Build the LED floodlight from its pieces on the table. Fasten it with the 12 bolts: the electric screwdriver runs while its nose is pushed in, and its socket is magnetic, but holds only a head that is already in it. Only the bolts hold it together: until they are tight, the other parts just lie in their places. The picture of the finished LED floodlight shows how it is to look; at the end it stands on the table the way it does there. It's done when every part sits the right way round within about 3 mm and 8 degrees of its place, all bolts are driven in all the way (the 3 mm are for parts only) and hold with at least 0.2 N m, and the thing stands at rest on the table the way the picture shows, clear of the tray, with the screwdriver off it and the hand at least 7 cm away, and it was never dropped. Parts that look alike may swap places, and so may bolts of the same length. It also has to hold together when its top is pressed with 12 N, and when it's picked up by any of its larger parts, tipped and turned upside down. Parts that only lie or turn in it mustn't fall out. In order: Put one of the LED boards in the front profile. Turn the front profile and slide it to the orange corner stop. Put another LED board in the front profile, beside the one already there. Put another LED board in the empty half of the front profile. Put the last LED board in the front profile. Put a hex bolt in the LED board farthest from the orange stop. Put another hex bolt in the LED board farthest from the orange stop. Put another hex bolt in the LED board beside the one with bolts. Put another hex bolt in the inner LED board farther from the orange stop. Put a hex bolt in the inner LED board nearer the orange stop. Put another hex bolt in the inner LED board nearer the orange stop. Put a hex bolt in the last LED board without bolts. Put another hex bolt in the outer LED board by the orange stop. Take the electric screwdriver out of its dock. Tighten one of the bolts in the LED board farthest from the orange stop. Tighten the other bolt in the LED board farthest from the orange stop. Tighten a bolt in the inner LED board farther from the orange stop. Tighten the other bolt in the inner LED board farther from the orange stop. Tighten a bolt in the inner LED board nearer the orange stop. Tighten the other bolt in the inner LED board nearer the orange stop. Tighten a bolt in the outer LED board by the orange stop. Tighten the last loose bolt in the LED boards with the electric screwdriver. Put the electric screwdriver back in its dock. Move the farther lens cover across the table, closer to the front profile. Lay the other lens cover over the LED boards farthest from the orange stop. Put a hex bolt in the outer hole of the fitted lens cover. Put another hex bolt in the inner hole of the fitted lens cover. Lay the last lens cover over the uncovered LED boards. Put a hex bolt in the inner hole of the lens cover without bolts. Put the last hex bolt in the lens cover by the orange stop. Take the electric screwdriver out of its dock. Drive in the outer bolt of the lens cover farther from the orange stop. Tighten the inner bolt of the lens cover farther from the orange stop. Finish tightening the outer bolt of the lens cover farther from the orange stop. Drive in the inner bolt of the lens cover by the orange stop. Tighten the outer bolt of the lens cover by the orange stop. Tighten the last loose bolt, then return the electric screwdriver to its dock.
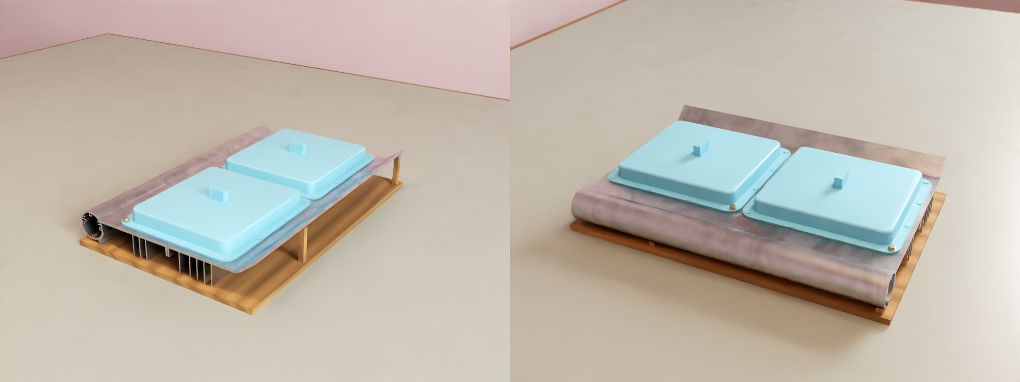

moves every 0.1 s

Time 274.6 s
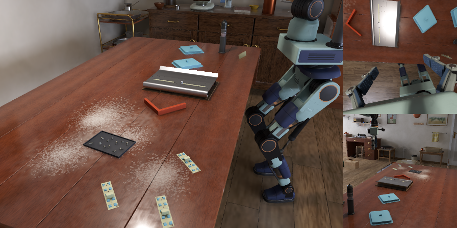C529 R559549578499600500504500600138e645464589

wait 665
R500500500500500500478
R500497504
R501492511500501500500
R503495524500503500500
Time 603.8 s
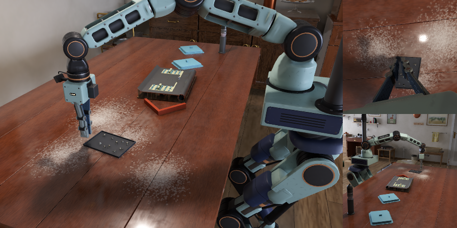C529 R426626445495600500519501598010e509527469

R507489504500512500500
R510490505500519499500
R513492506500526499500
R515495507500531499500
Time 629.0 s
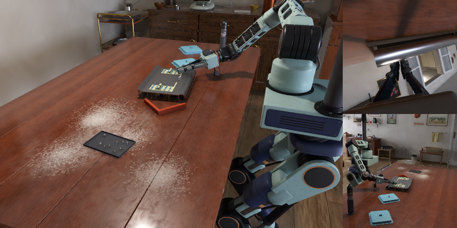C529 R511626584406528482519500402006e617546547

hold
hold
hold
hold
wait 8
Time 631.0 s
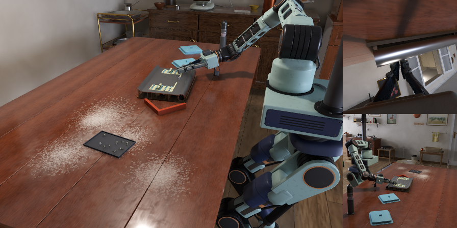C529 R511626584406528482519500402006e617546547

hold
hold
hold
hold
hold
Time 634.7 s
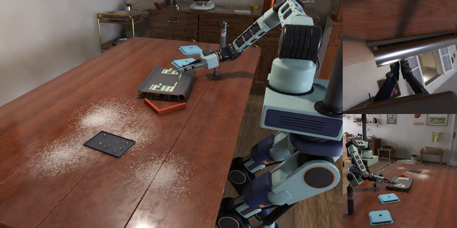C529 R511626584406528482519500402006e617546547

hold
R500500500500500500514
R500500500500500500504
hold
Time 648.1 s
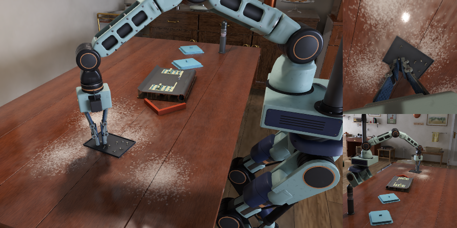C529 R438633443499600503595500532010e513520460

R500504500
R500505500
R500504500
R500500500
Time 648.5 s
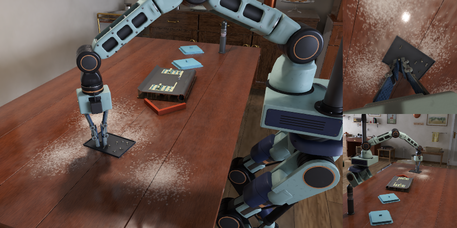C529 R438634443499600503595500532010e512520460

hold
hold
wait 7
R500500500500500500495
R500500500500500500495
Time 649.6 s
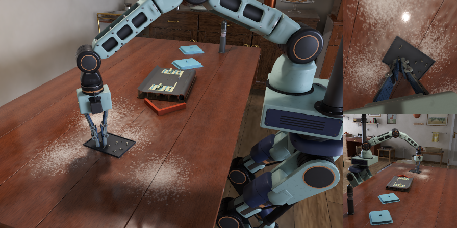C529 R438634443499600503595500532010e512520460

R500500500500500500495
hold
hold
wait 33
R500497500
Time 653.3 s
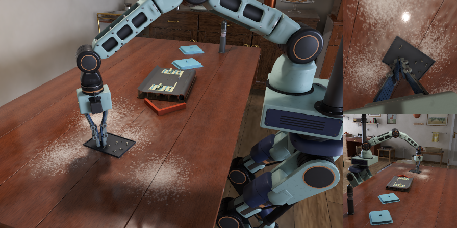C529 R438634443499600503595500532006e512520460

R501488502
R503480510498502499500
R507477526495507497500
R510481540491510495500
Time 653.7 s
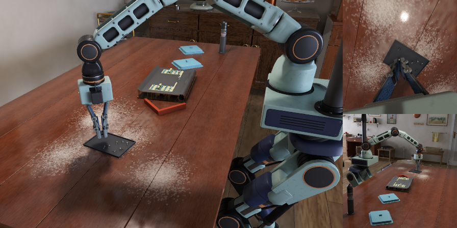C529 R439627448500600500596500528006e515515464

R513488548489512494500
R515494548488513495500
R519498547487515496500
R520499547486516497500
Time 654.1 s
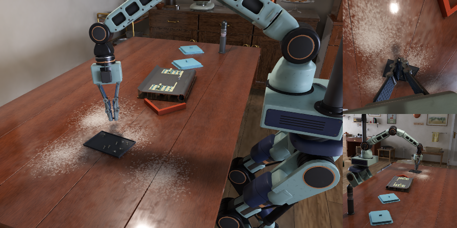C529 R447624469505598481600497509006e520512483

R520499547485516498500
R520498548485516499500e523501552
R519496546485517500500
R519495545485518501500
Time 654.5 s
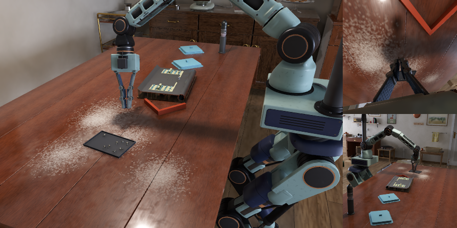C529 R456623489498591459599495485006e531511504

R519494545485518503500
R519493545485519504500
R520491546486519505500
R520490547487519506500
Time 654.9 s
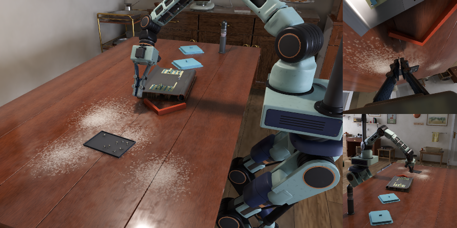C529 R465619508478580444591496458006e547512522

R520490546488519507500e545504534
R520489546488519508500
R521488546489519509500
R522488545491519509500
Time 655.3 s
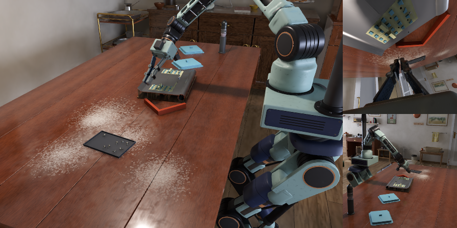C529 R475614528452565442575497434006e567513534

R522488544492518509500
R523489545493518509500
R523491543493517509500
R526493543494517510500e546512512
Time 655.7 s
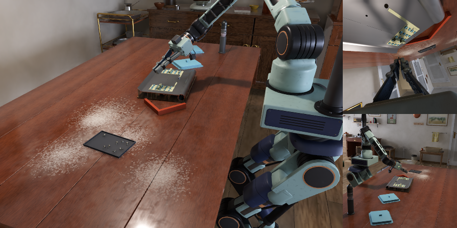C529 R485609547429551452555498417006e586515539

R528495542495517510500
R529496541496517509500
R530499540496516509500
R529505537497515509500
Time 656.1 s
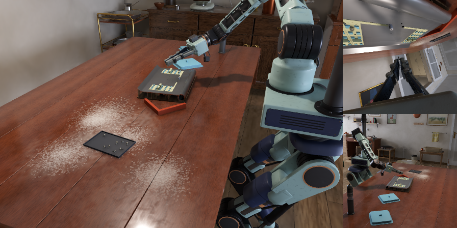C529 R498608564413537469533499406006e605521542

R528515534498514507500e536528505
R522522525499510505500
R513523514500506503500
R505519505
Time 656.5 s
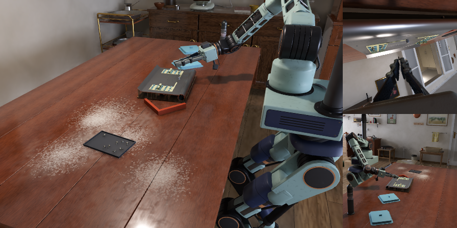C529 R508616575406529483518500402006e617532544

R501511501500501500500
hold
R500500500500500500500
hold
hold
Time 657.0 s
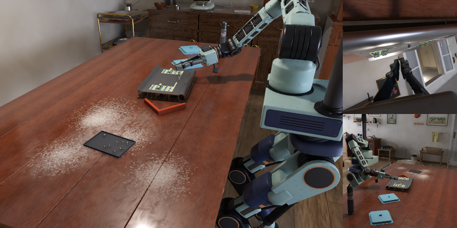C529 R508618576406529483517500402006e617535544

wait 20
R500500501
R498502507
R496505513
R494507517
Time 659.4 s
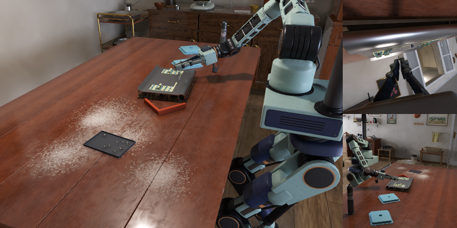C529 R508619579406529483517500402006e616536545

R493508517499500501500
R495508515
R497508510
R498506506
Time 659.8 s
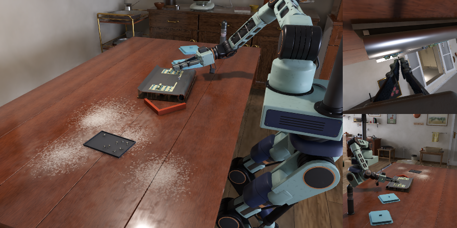C529 R506623585405528483518499402006e611542548

R499505502
R500503500
R501503500
hold
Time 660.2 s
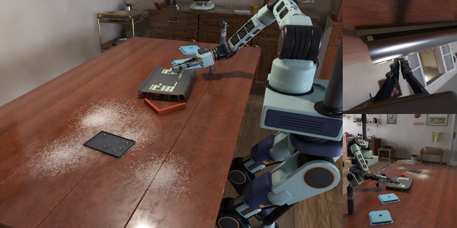C529 R506624585405528483518499402006e611544548

hold
hold
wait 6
R499500500500501500500
R499500500500502500500
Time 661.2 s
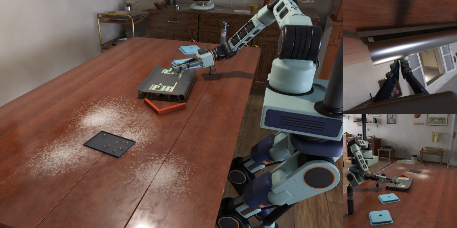C529 R505625586405528483517499401006e611544548

hold
hold
hold
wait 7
R500502500
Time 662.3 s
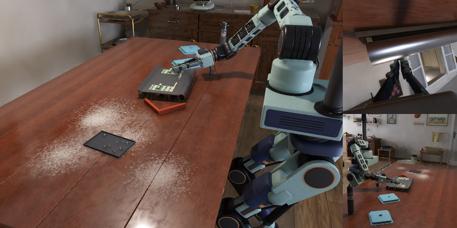C529 R505625586405528485516499401006e612544548

R500504500
R500504500
R500503500
R500501500
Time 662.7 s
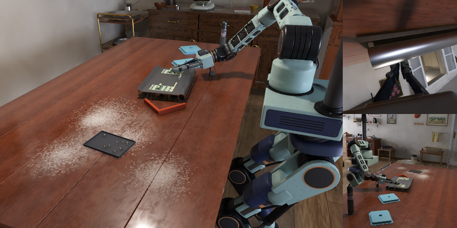C529 R505626586405528485516499401006e611545548

hold
hold
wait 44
R500500500500500500504
hold
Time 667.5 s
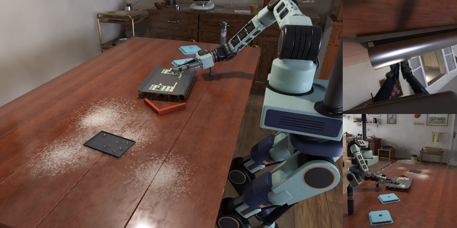C529 R505626586405528485516499401010e611545548

R500499500
R503491500501500500500
R503482498502498500500
R492476487506493499500
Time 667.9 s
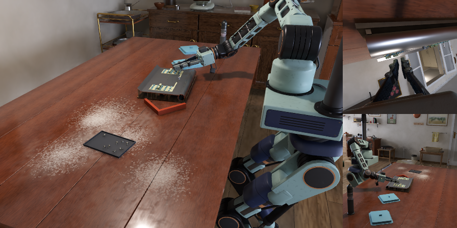C529 R506622585405528484517501401010e612541547

R478474474510487498500
R470479464513482498500
R469486461515479499490
R470491459517477499500
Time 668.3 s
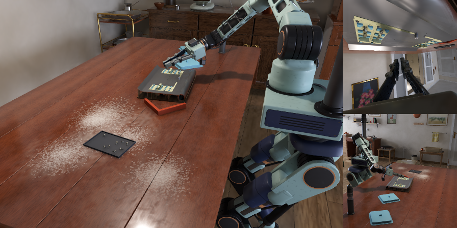C529 R493613569414537465544520413002e602531546

R472494457517475500500
R474498456517474500500
R474501455518474501500
R476502454518473502500e465494493
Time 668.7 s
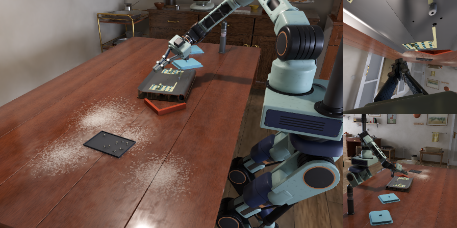C529 R482612553429548448570538439000e586526544

R477502453517471503500
R480504454517470503500
R481505454518469504500
R484506455517469505500
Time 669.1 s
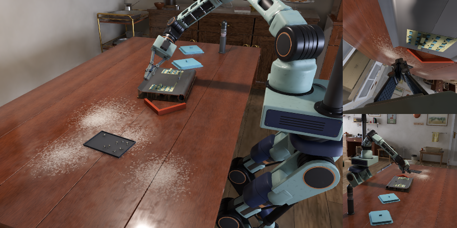C529 R473614533454561436585551488000e569524540

R487506457516468505500
R489508460516469505500
R489509461515468506500
R490508462514468506500
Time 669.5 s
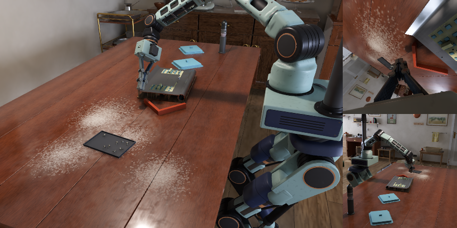C529 R466618513484576437570554547000e552523532

R490507463514468506500
R489506465514468506500e469500474
R488506467513467506500
R487505468512467505500
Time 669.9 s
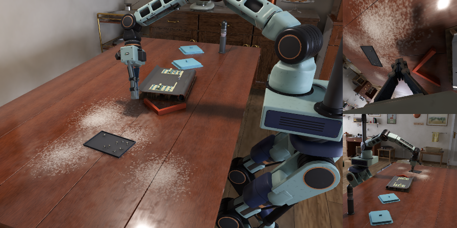C529 R461621498505587452532544584000e538523521

R486504468512466506500
R485504469512467506500
R485504470512467506500
R484503468512467505500
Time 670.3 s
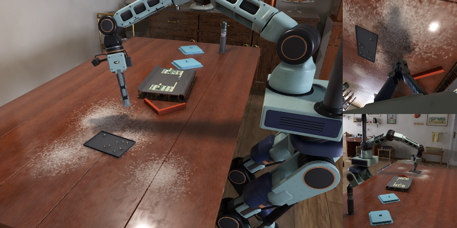C529 R454622485518595475483528594000e525523506

R483502465512466505500
R482502464512466505500
R481503464512467505500
R480506463511468505500
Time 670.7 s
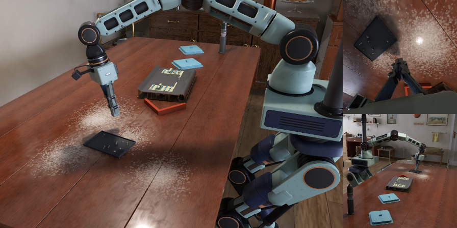C529 R446623472518598499441512580000e515525487

R483510466510471505500
R487514474508477504500e491508474
R492517483505486503500
R495516492503494501500
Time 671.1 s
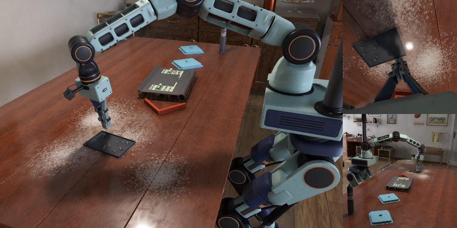C529 R440630460511598516417500555000e510529475

R499512497501498500500
R500508500
R501505500
hold
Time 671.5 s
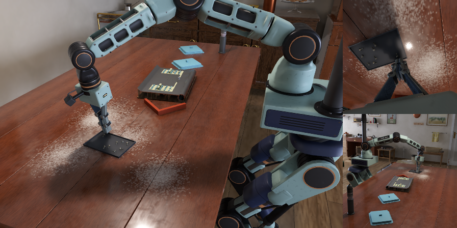C529 R439633460511598517416500555000e509531474

hold
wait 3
R499501499
R498502497
R498502495
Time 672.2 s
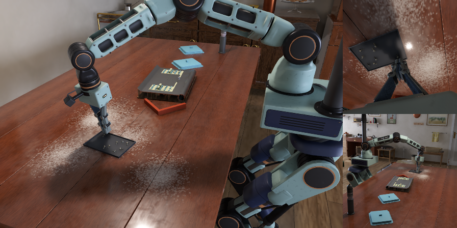C529 R439633459511598517416500555000e509532473

R498501495
R498500495
R498500495
R498500495
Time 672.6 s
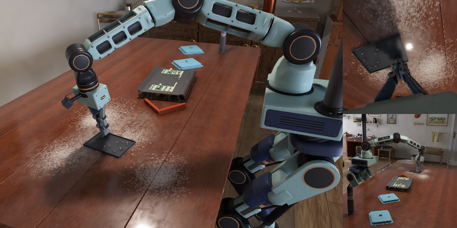C529 R438633457511598517416500555000e508533471

R498501496
R498501497
hold
hold
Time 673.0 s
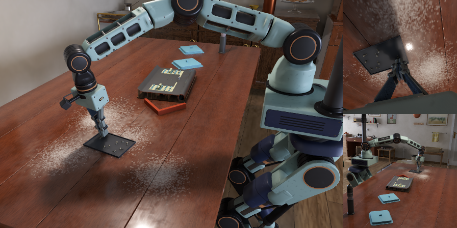C529 R437633455511598517416500555000e508534470

hold
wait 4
R500494500499500500500
R500487499498500501500
R497484495494502504500
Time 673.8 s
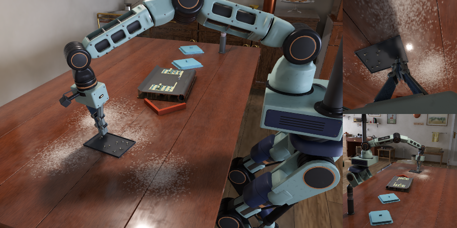C529 R437631455510598516416500555000e509532471

R494484490489503507514
R493489490488504508510
R493495490489504507500
R495499494492502504500
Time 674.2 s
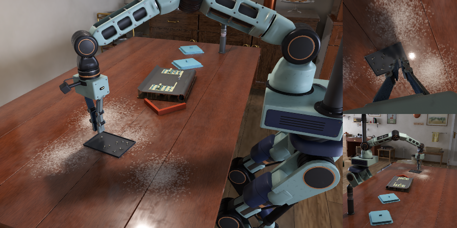C529 R435626452501600502419499559010e512525479

R498500498
R500500500
hold
hold
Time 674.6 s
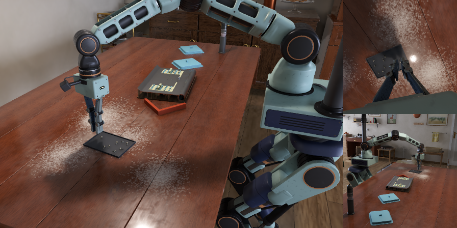C529 R434626451498600497420500559010e513525481

hold
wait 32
R501502501
R502503503500499500500
R502504504
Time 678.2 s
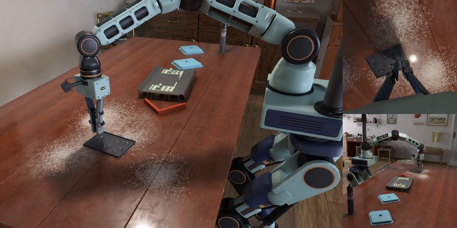C529 R434627451498600497419500559010e513525481

R502503503500499500500
R503503503500499500500
R503503504500499500500
R502503504500499500500
